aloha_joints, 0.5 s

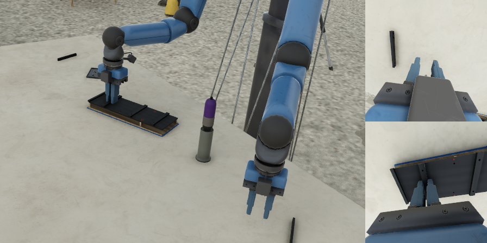R joints -4 13 80 0 -93 -19, 517 -184 39, 1 0 -100, -39 92 -1, 10. L joints 36 30 55 0 -85 1, 508 525 47, 0 0 -100, 59 -81 0, 30. Torso joints 725. Base. Camera 1216 1036 735, -57 -67 -48, -79 60 9
[0.625, 0.531, 0.952, 0.002, -1.483, 0.010, 0.32, -0.073, 0.228, 1.391, 0.002, -1.615, -0.327, 0.11, 0.725, 0.000, 0.000, 0.000]

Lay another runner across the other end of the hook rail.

[0.624, 0.533, 0.948, 0.002, -1.482, 0.011, 0.32, -0.077, 0.231, 1.378, 0.002, -1.607, -0.319, 0.00, 0.725, 0.000, 0.000, 0.000]
